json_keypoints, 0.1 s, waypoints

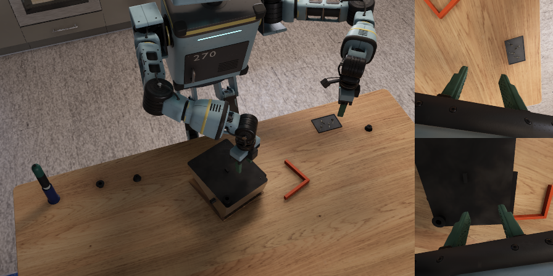R 543 -46 957, 0 0 -100, -49 87 0, 50. L 460 373 1028, 0 1 -100, -87 50 1, 56. Base. Camera 1402 -428 2300, -59 17 -79, 31 95 -2
{"right": {"points": [542.8, -45.7, 1076.8, 560.6, -76.3, 956.9, 525.9, -15.3, 956.7]}, "left": {"points": [460.7, 372.0, 1147.6, 427.2, 391.7, 1027.9, 493.4, 353.8, 1027.4]}, "base": [0.0, 0.0, 0.000]}

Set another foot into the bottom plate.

{"right": {"points": [542.4, -46.3, 1076.7, 560.2, -76.8, 956.8, 525.6, -15.9, 956.7]}, "left": {"points": [448.3, 426.3, 1100.3, 415.1, 444.5, 980.2, 481.2, 406.4, 980.4]}, "base": [-0.6, 0.3, 0.000]}
